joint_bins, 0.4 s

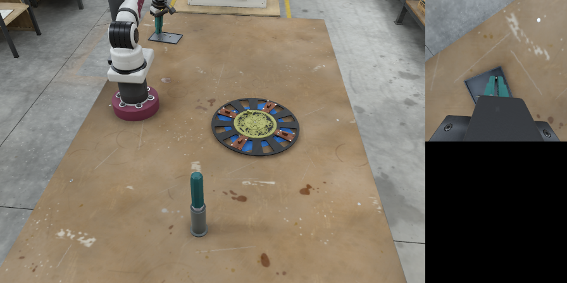R joints -90 71 45 -6 66 -76, -42 589 780, -16 13 -98, 62 79 0, 6. Camera 385 -996 1563, -7 72 -69, 100 10 0

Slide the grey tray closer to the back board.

141 102 178 140 103 119 1
